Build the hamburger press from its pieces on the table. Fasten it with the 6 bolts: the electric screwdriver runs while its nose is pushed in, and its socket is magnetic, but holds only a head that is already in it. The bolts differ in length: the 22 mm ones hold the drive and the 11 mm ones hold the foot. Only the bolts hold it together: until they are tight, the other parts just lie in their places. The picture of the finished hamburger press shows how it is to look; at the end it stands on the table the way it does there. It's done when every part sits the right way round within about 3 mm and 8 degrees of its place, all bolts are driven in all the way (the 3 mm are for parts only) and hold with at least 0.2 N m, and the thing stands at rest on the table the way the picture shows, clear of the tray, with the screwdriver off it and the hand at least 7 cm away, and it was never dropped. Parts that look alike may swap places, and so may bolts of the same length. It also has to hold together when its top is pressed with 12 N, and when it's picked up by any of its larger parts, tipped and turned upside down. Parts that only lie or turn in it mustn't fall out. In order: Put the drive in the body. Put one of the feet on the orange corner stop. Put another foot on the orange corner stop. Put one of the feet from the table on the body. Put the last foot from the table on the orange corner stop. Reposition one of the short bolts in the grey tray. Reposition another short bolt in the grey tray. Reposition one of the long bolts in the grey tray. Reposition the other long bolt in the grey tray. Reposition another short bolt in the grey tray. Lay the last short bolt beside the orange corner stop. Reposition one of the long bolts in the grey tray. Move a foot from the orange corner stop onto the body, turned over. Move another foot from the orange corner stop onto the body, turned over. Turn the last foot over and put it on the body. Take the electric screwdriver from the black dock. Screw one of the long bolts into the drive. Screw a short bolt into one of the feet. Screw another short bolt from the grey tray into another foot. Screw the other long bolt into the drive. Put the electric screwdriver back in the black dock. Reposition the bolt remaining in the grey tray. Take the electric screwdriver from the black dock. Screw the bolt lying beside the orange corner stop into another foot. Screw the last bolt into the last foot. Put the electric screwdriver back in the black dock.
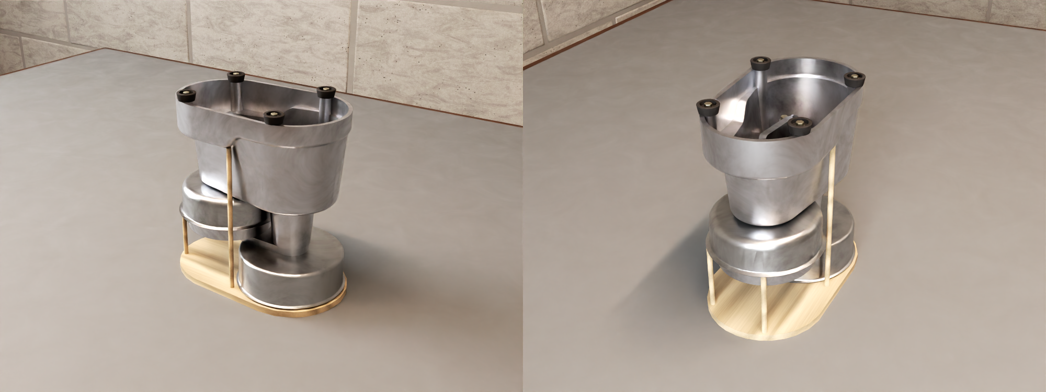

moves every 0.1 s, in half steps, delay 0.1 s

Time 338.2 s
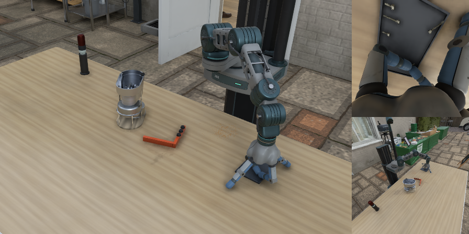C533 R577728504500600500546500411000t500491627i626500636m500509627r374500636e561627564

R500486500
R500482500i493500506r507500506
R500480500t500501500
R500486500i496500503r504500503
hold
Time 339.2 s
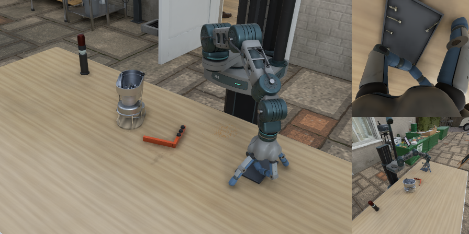C533 R577723504499600500546501411000t500491628i615500645m500509628r385500645e561624565

Rm500498499
hold
hold
hold
hold
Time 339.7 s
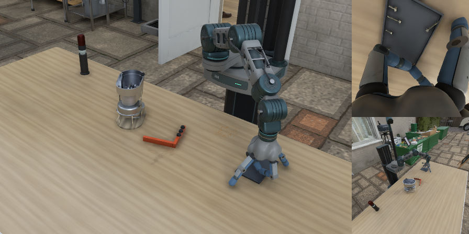C533 R577723504499600500546501411000t500491628i615500645m500509628r385500645e561624565

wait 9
Rm500498498
hold
hold
hold
hold
hold
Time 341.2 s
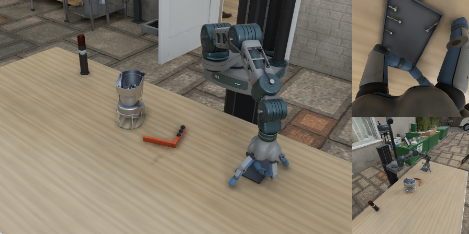C533 R577724504499600500546501411000t500491628i615500645m500509628r385500645e561624565

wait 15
R500496502
R503486505500498500500r499500500
R507478515500492500500i501500499r499500499
R518476533498480500500i502500499r499500499
R528480551498468502500r498500498
R536486568498458502500i502500499r497500497
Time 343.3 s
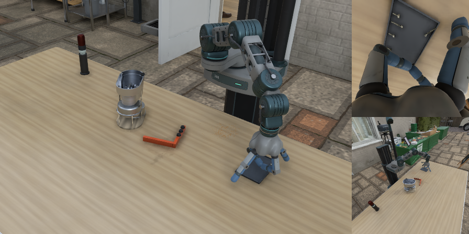C533 R579720507499600500552500415000t500491628i616500644m500509628r383500645e561620568

R539496573498454502500r499500499
R534508566500464502500m500499499
R526518551500476502500i502500498
R514522527i503500498
R504522509i502500498r499500499
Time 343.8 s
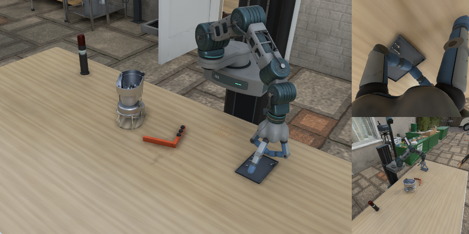C533 R588720524497600498577500436000t500491628i619500643m500509628r382500643e565613578

Ri499500500
Ri499500500
Ri499500501
R500500500
hold
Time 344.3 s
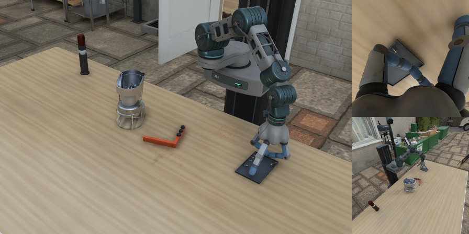C533 R588723525497600498578501437000t500491628i619500642m500509628r381500642e565614578

hold
hold
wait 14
R500504500500498500500
R502510500
R502514500
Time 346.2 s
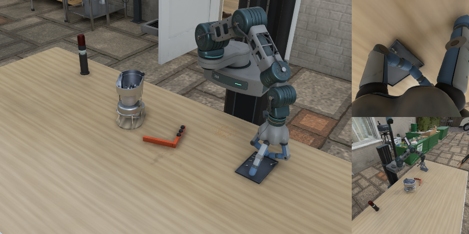C533 R588724525497600498578501438000t500491628i619500642m500509628r381500642e565614578

R502516500
R500518500
R500520502
R500524502
R500528502e504520499
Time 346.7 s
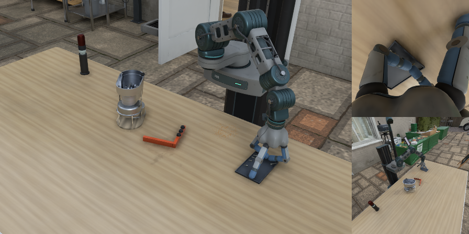C533 R588726525498600498578500438000t500491628i622500640m500509628r380500642e566616576

R498528500i497500502
Ri497500503
R498526500i495500504
hold
Ri494500505
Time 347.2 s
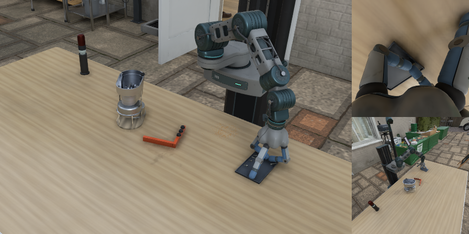C533 R589727525498600498578500437000t500491628i626500637m500509628r380500641e566617577

Ri495500504
Ri496500503
hold
hold
Ri497500503
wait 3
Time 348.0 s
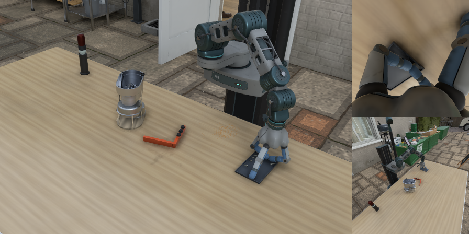C533 R589727525498600497578500437000t500491628i626500635m500509628r379500641e566617577

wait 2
Ri498500502
Rr501500501
Rt500499500i499500500m500501500r499500500
Rt500497500i499500500m500503500r500500499
Rr500500499
Ri501500499r500500499
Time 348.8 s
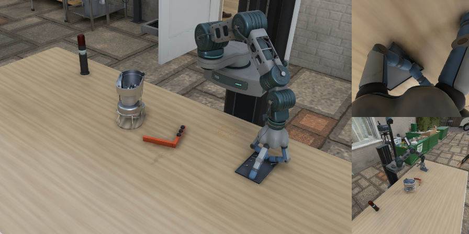C533 R589727525498600498578500437002t500489628i626500636m500510628r378500640e566617577

Rt500499500r501500501
hold
Rr502500502
Rr502500502
hold
Rr502500502
Rr501500502
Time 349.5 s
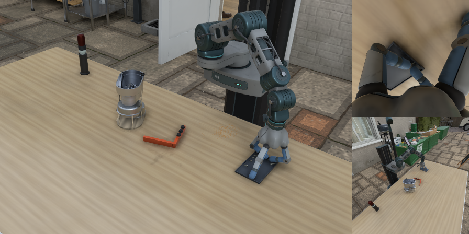C533 R589727525498600497578500437005t500488628i627500634m500512628r379500641e566617577

hold
hold
Rr499500500
Ri499500501
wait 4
Ri498500502
Rr499500499
hold
Ri497500503
Rr499500498
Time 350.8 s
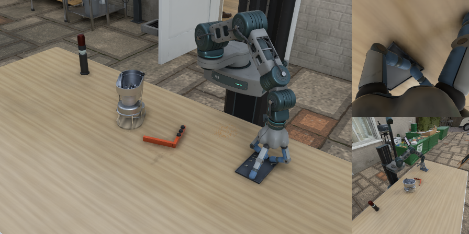C533 R589727525498600497578500437005t500488628i628500634m500512628r379500641e566617577

Rr499500498
Ri496500503
Ri496500504r499500498
Ri496500504r501500499
Rr502500500
Ri495500504r502500501
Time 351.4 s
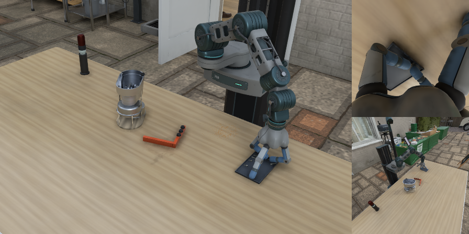C533 R589727525498600497578500437005t500488628i629500633m500512628r379500640e566617577

Ri495500505r498500497
Rr497500497
Ri494500505
Rr497500498
hold
Ri493500506r499500499
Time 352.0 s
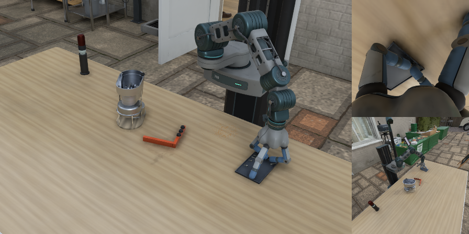C533 R589727525498600497578500437005t500488628i628500634m500512628r379500640e566617577

hold
R495514497r501500501
R495502497r501500501
R495490495500508502500
R494478493498526500500r502500502
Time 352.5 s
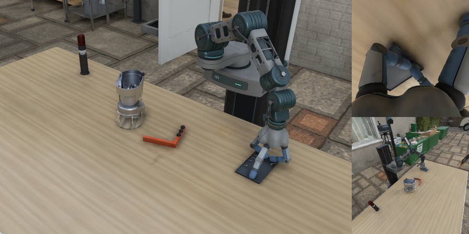C533 R589727525498600499578501437005t500488628i625500637m500512628r379500640e566617577

R498472490498542498500i496500503m500501500r502500502
R499474488500554498500i502500499r500500501
R500480484502560498500i503500498r498500499
R502482483502562498500r497500497
R502482481502560498500r497500497
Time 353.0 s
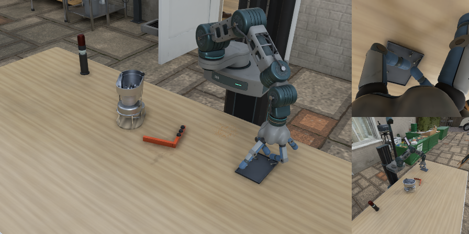C533 R588721522499600499543500410006t500488628i624500638m500513628r379500640e565615577

R501484479502556500500
R502496481502542500500
R502512491502520500500
R502518500500506498500
hold
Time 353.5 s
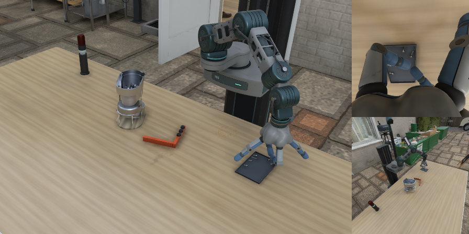C533 R589720518500600501508501400006t500488628i624500638m500513628r376500638e566615573

hold
hold
R500502500
hold
hold
hold
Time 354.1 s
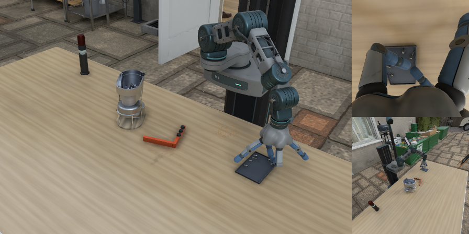C533 R589721518500600500508500400006t500488628i624500638m500513628r376500638e566616573

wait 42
R500492500500494502500
R498486502500486502500
R498482511500470500500
R496484519500456500500
R495492524500450502500
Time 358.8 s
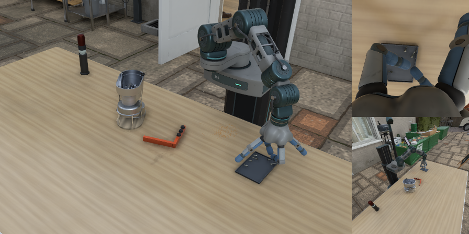C533 R589718520500600500523500403006t500488628i624500638m500513628r376500638e565614574

R496504526500452502500e494496520
R496514519500468502500
R500518508
R502514502500498500500
hold
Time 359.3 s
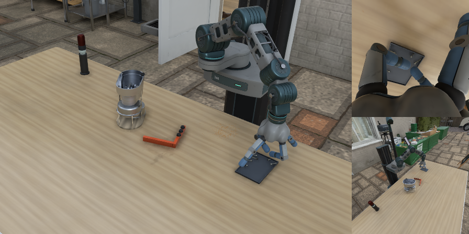C533 R588720524498600500550501413006t500488628i624500638m500513628r376500638e565614578

hold
hold
hold
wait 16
R500508502
R504518507500502500500
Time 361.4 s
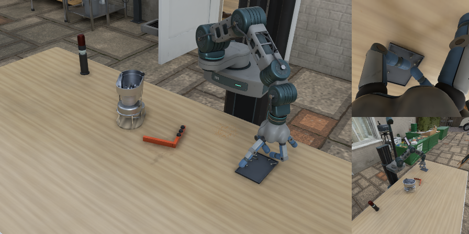C533 R588721524499600500550501413006t500488628i624500638m500513628r376500638e565614577

R504526509
R504524507
R501522504
R500520502
R500520500
